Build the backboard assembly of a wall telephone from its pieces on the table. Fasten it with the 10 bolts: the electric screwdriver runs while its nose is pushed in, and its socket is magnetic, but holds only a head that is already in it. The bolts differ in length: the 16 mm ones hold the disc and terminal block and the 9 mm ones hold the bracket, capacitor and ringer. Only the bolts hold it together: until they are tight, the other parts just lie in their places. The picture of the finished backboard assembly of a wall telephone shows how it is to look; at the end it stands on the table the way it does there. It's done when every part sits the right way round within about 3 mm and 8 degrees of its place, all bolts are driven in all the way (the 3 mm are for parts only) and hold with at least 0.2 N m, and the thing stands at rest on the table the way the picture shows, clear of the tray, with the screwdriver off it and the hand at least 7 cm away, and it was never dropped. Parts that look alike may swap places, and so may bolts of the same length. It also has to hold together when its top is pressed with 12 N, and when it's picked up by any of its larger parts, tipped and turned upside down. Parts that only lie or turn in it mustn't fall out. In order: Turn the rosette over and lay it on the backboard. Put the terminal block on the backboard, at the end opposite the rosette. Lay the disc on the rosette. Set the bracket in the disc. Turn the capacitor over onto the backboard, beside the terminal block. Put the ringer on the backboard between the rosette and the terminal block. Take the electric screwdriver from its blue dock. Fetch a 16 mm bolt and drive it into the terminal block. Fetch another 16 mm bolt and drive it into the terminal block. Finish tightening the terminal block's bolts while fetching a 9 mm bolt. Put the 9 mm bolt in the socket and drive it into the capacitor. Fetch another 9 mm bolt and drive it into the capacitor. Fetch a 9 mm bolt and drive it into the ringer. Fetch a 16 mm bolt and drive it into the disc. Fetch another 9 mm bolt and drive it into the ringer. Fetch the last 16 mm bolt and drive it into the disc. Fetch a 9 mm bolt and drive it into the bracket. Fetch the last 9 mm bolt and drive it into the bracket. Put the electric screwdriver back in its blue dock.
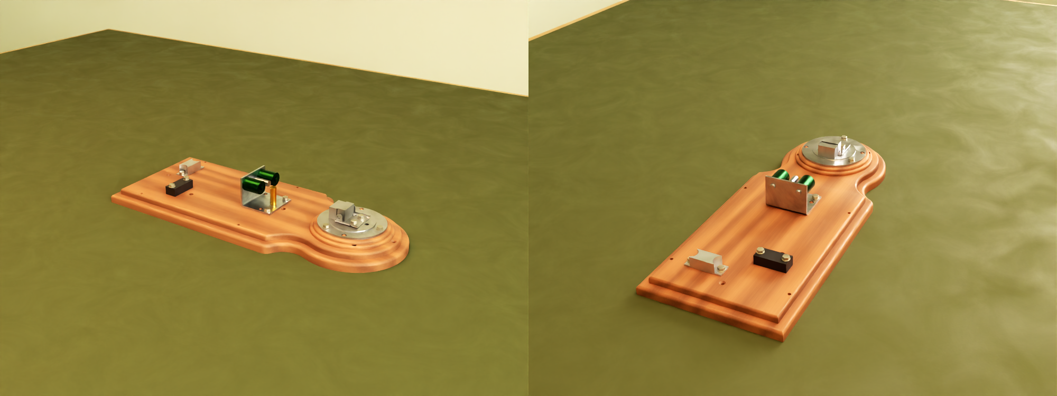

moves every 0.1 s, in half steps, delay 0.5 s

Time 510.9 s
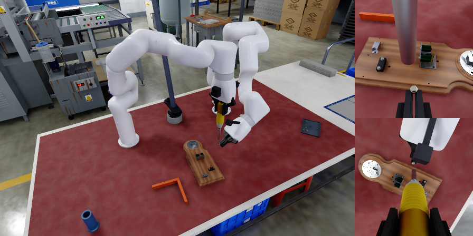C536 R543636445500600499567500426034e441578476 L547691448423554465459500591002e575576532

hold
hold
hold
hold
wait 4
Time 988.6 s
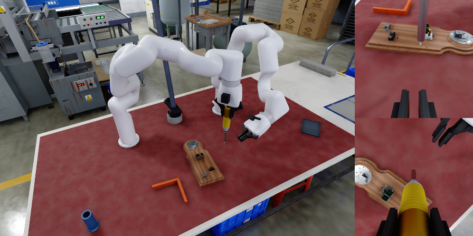C536 R548647451501600501583500445034e441578475 L577693459418545464457494590010e591580534

R415510539 L596506533540482478500
R429508531 L593508533538480476500
R453520519 L595508534537480475500
R476532509 L601508536537478475500
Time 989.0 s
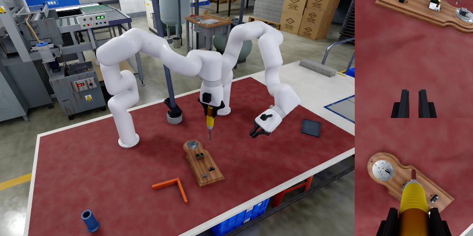C536 R527649459501600500583499445034e422573489 L597694465428564473447474581010e590579536

R490538503 L603508533535476474500
R499532502 L597506531531476473500
R500520500 L595504530529476472500
L598504530527474471500
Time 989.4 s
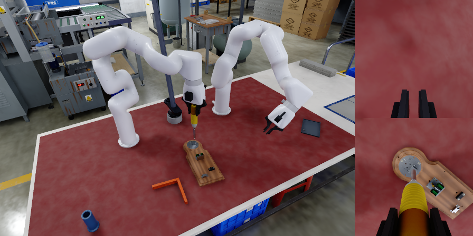C536 R510652466500600500583499445034e408574499 L618695473443581485431463562010e590579537

L595504530529474469500
L595502530527474468500
L597504528523474467500
L600506534521472466500
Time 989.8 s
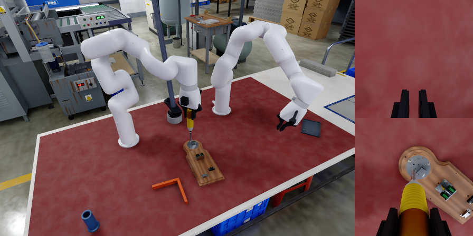C536 R508660467500600500583500445034e409574499 L640696480461592497415465539010e593580535

L581512526517478471500
L564518518513484477500
L534526511507490485500
L514526508503496492500
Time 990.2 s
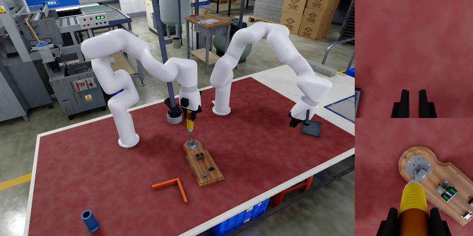C536 R508660467500600500583500445034e409574499 L661697487482598511403480515010e597583532

L499520502
hold
hold
hold
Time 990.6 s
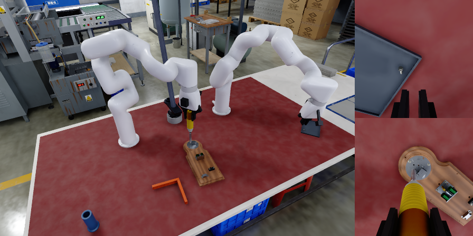C536 R508660467500600500583500445034e409574499 L677700492498598520400498498010e600586528

hold
hold
hold
hold
